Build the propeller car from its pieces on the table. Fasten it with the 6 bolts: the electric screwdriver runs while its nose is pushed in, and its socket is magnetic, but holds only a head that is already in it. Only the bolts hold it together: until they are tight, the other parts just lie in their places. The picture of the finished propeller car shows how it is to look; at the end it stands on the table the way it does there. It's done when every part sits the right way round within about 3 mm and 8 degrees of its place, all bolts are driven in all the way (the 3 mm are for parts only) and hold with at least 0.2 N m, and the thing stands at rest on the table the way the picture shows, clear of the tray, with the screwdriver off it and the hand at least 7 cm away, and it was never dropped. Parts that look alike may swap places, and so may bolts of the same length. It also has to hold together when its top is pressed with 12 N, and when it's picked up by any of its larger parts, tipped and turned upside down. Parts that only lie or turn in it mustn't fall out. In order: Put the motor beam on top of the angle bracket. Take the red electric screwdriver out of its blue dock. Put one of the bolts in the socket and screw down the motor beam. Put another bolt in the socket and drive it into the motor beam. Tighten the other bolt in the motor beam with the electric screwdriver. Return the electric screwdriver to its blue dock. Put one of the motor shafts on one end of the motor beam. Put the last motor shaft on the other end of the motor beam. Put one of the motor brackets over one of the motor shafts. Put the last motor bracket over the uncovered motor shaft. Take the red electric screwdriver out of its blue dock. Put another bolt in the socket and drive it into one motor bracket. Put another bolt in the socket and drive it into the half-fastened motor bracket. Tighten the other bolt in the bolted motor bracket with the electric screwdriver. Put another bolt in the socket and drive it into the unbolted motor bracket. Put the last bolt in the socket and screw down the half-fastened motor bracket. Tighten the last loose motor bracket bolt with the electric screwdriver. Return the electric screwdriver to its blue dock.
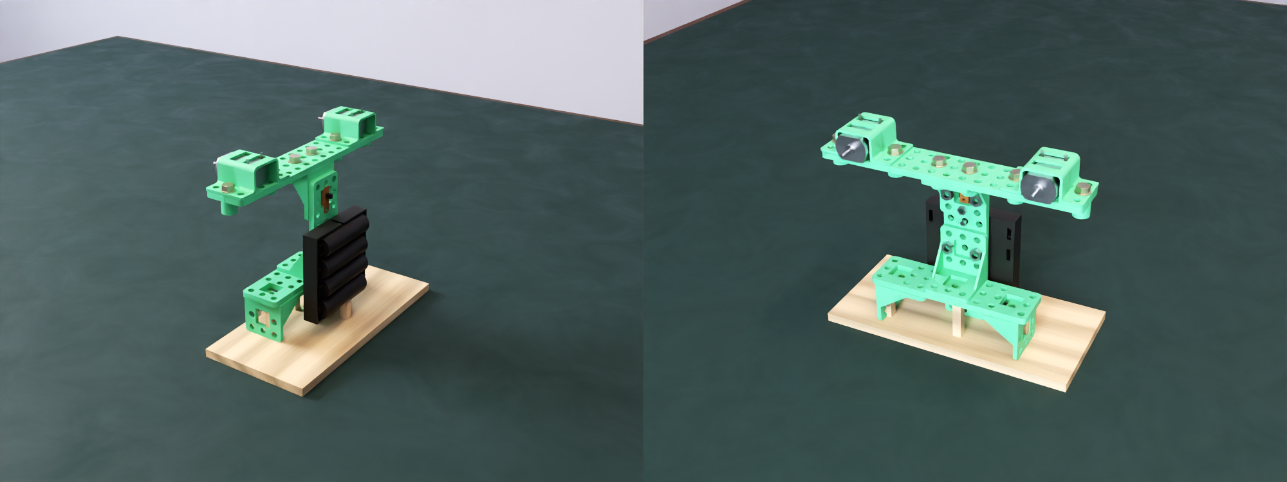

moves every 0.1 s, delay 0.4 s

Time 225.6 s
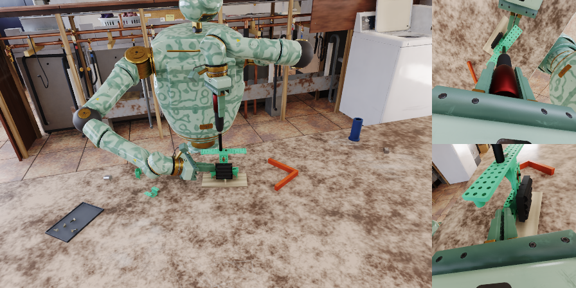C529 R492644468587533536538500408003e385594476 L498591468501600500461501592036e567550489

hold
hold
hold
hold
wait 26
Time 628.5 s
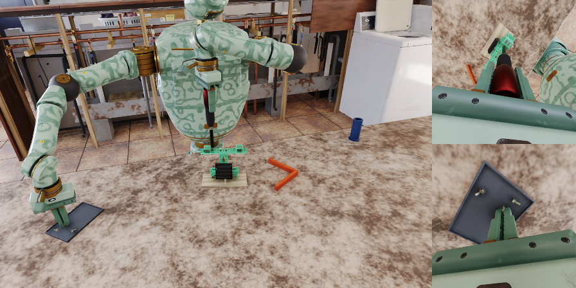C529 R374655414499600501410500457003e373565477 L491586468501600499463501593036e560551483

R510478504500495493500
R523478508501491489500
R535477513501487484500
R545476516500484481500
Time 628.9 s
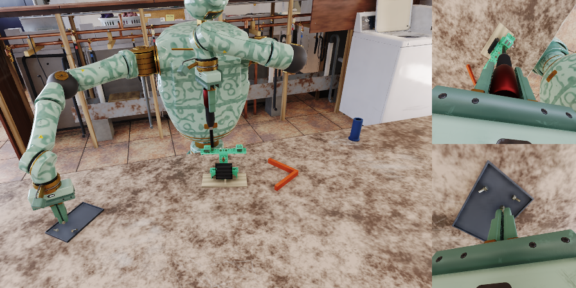C529 R375650414501600501410501456002e372563478 L491586468501600499463501593036e560551483

R550477519499483479500
R553479519497483477500
R554481519496483477500e493501509
R554482518495484477500
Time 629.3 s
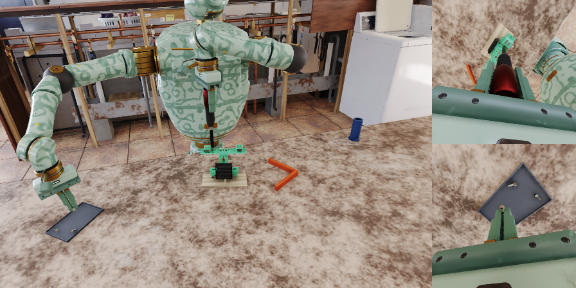C529 R386641418519598503420517443002e368559483 L491586468501600500463501593036e560551483

R554482517494485476500
R554483518492485476500
R553483519490486476500
R554484519490488476500
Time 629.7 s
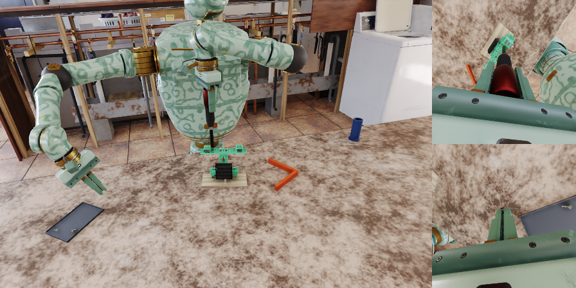C529 R409632425547588507446535424002e364559487 L491586468501600499463501593036e560551483

R555485520489489476500e502509497 L501497501
R555486520488490476500 L501490501
R553487519487491476500 L500483500
R552488519487492476500 L497480497
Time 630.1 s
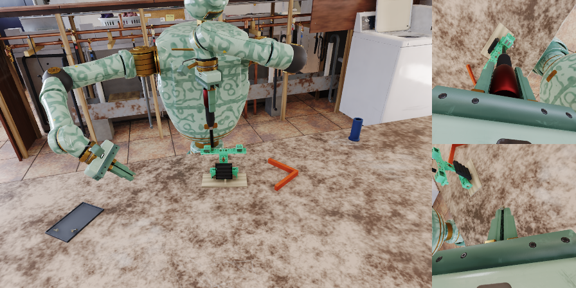C529 R432625433573568510477538410002e362562489 L491586468501600499463501593036e560551483

R550491519487494476500 L494481492
R546496516487496478500 L487483481
R538501513489498482500 L481487471
R525506509492499486500 L478492466
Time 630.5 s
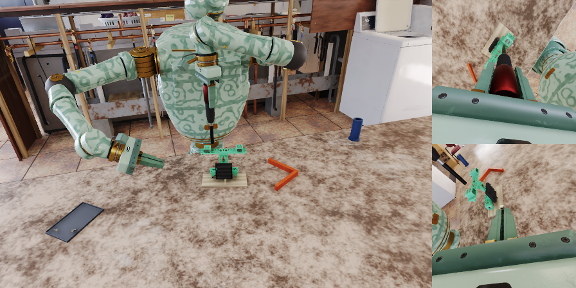C529 R456620440590542512502524403002e364567487 L491582468501600500463501593036e559549483

R514508505495500491500 L479497467
R506505502497500496500 L484503476
L491507487
L496504495
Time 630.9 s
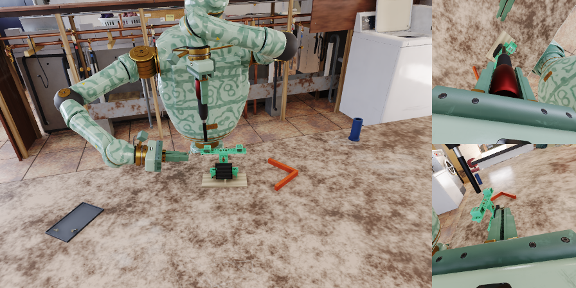C529 R474618446598516513512505401002e369579484 L485576459501600500463500593036e552542483

L499501499
R500500501
hold
hold
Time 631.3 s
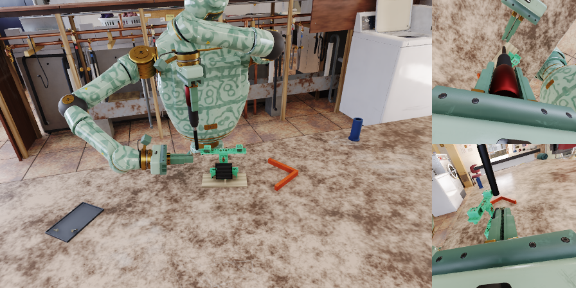C529 R477620447599511513513500401002e372584484 L479577450501600500463501593036e541540483

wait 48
L496498499
L491499498
L490503498
L492506498
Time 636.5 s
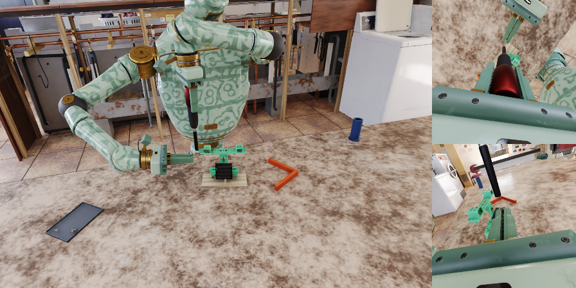C529 R477620447599511513513500401002e372584484 L479578449501600499463501593036e541541483

L496505499
L499503500
R500499501 L500502500
L500502500
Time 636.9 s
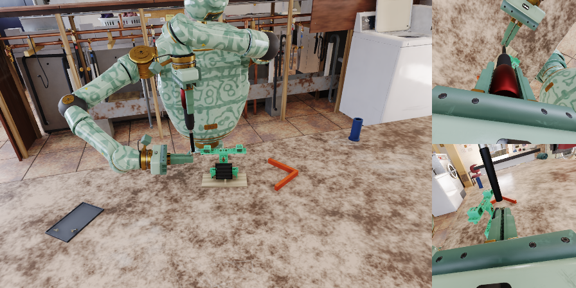C529 R477620447599511513513500401002e372584484 L475579448501600500463501593036e538541483

R500498501500500499500 L500502500
L500503501
L500504501
L501504500
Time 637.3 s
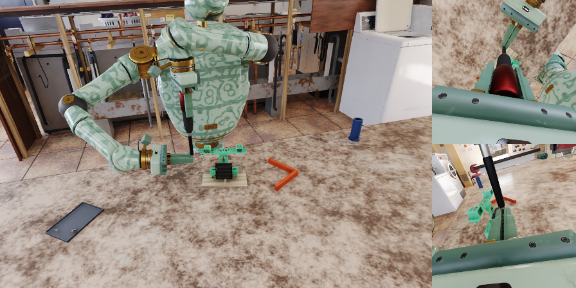C529 R477621447599512513513500401002e372584484 L475581448501600500463501593036e537542483

L501505500
L501505500
hold
L500503500
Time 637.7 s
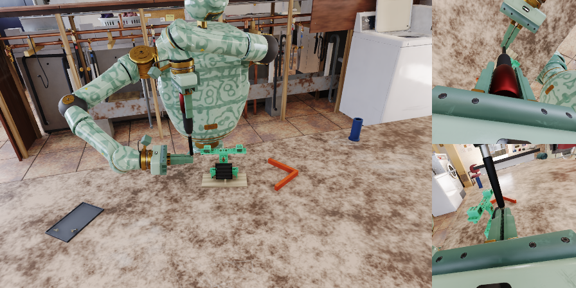C529 R477621447599511512512500401002e372584484 L475582448501600500463501593036e537543483

hold
L500503501
hold
hold
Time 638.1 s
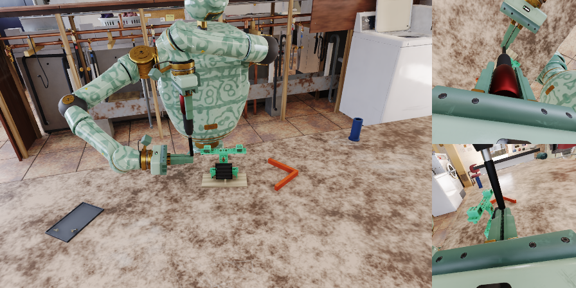C529 R477621447599511512512500401003e372584484 L475582448501600500463501593036e537544483

L499500501
L499497501
hold
L500500501
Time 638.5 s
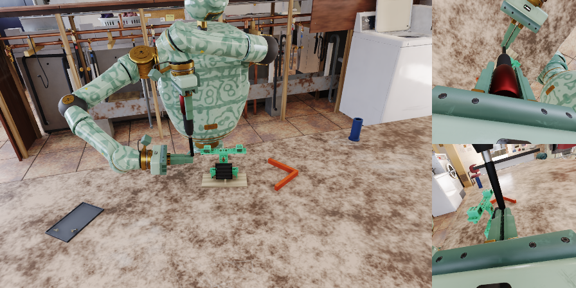C529 R476621447599511512512500401003e372584484 L475583448502600500462501593036e537543483

hold
hold
hold
hold
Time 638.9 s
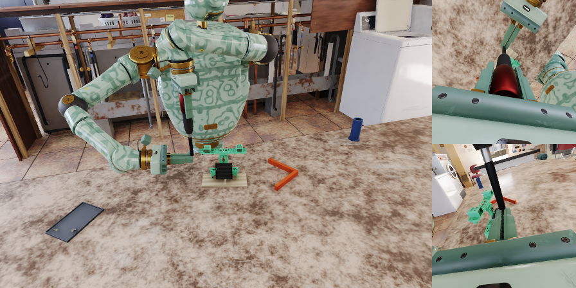C529 R477620447599511512513500401002e372584484 L475582448502600499463501593036e536543483

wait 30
R501499501500500500515
R501499501500500500510
hold
hold
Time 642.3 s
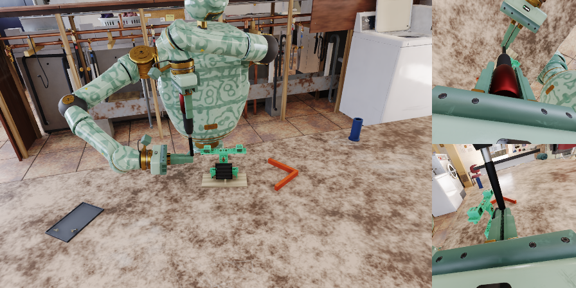C529 R477620447599511512513500401002e372584484 L475582448502600499463501593036e537543483

hold
R498505500 L502494501
R497511500 L506489501
R497517502500499501500 L508487507e509497500
R498520504499498502500e506504497 L509488514
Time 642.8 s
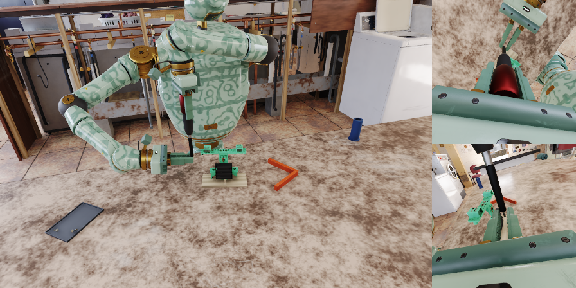C529 R477620447599511513513500401012e372584484 L475582448501600499463501593036e537543483

R503520511499495504500 L509492524
R509519520498493507500 L509495534
R517519527498491509500 L509501537
R521517530497490510494 L509505535
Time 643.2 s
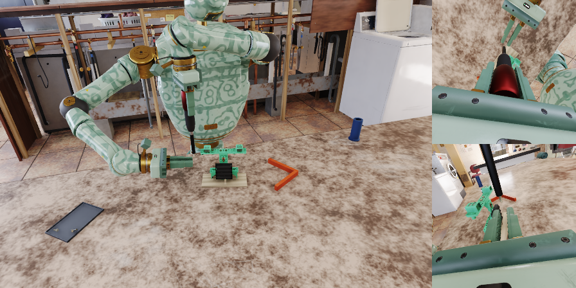C529 R476625447598512513513500401012e372586484 L477579449501600499463501593036e539542483

R524516530497489510500 L506509525
R524515529497489510500 L503512514
R520513522498492507500 L501514506
R516510513499496504500 L500514502
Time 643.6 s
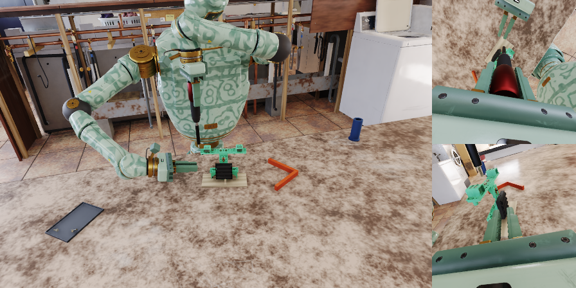C529 R480633455595520522523500403012e376587481 L480578461501600498463502593036e548543483

R509508506 L500510501e500512499
R504507502
R501505501
R500505501
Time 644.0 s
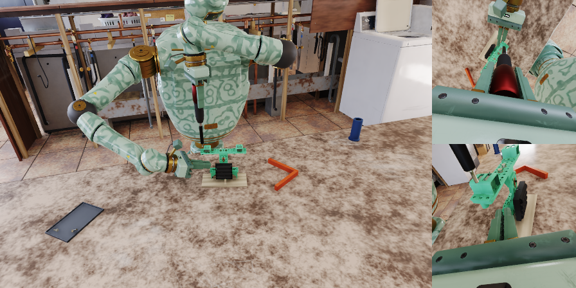C529 R490640466588533535537500407003e383587475 L482583468501600499463501593036e551548482

R500504500
R500503501
R500503501
hold
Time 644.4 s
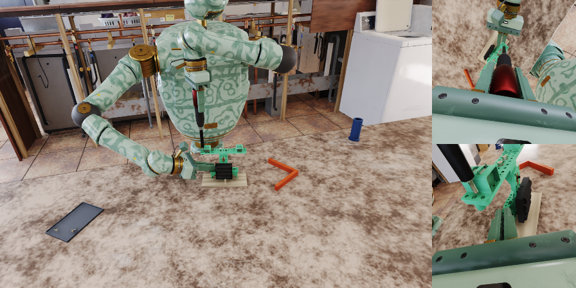C529 R492643468587535536538500408003e386588474 L482586469501600499463501593036e551551482

hold
hold
hold
hold
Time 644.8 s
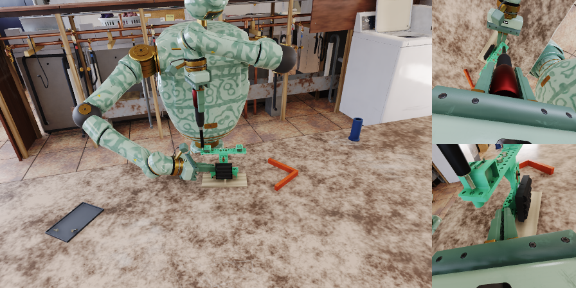C529 R492644468587534536538500408003e387589474 L482586469501600499463501593036e551551482

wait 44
L498500501
L497500501
L498501501
hold
L500500500
hold
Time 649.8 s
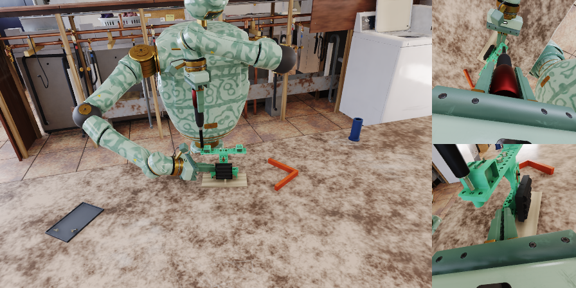C529 R492644468587534536538500407003e387589474 L482586469501600499463501593036e551551482

hold
L501499501
hold
L500499501
hold
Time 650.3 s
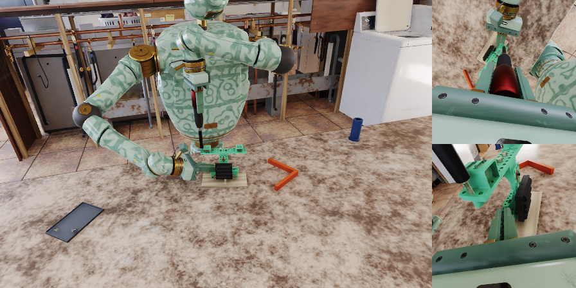C529 R492644468587534536538500408003e387589474 L481587469501600499463501593036e550552482

hold
L500500500
hold
hold
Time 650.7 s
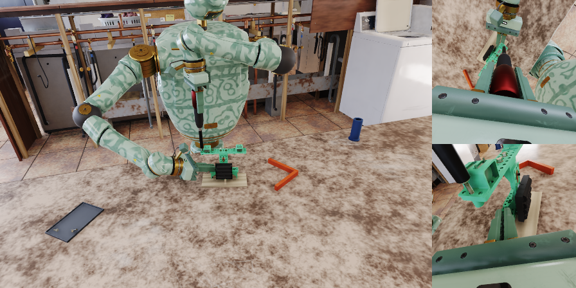C529 R492644468587534536538500408003e387589474 L481587469501600499463501593036e551552482

L501499499
hold
hold
hold
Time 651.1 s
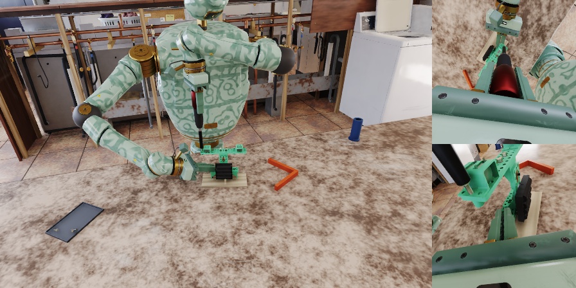C529 R492644468587534536538500408003e387589474 L481587469501600499463501593036e551552482

hold
hold
hold
hold
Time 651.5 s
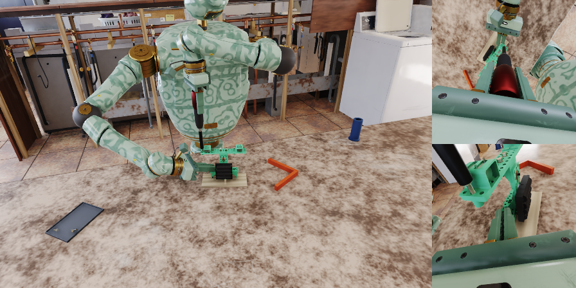C529 R492644468587534536538500408003e387589474 L482587469501600499463501593036e551552482

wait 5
L500500500
L500501500
L500502501
L500501501
L500500500
L500500500
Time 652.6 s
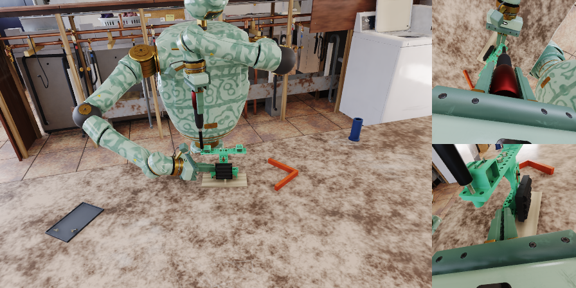C529 R492644468587534536538500408003e387589474 L481588469501600499463501593036e551552482

hold
L500500501
hold
hold
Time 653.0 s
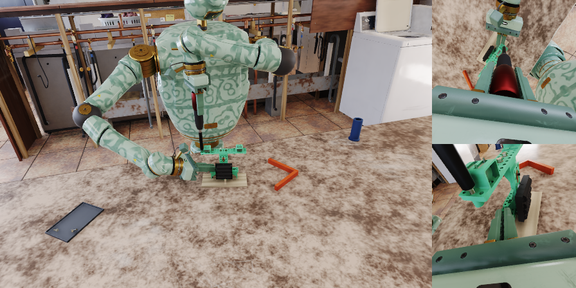C529 R492644468587534536538500408003e387589474 L481589469501600499463501593036e551553482

hold
hold
hold
hold
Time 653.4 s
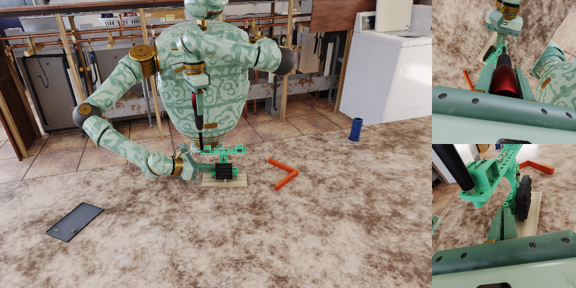C529 R492644468587534536538500407003e387589474 L481589469501600499463501593036e551553482

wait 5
L500501500
hold
L500502500
L500504501
L500504500
L500503500
hold
L499503501
hold
L500503500
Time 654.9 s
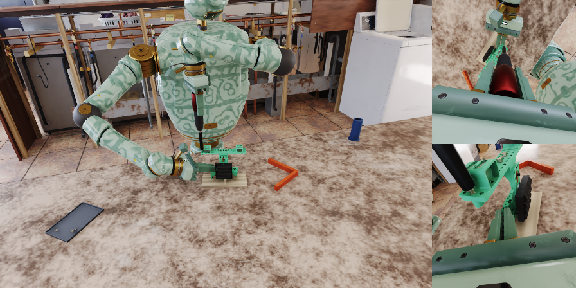C529 R492644468587534536538500407003e387589474 L481589469501600499463501593036e551553482

hold
hold
L500503500
hold
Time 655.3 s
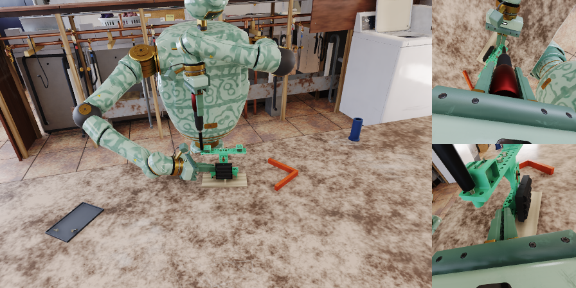C529 R492644468587534536538500407003e387589474 L481589469502600499463502593036e550553482

L500503500
L500503500
hold
L500503500
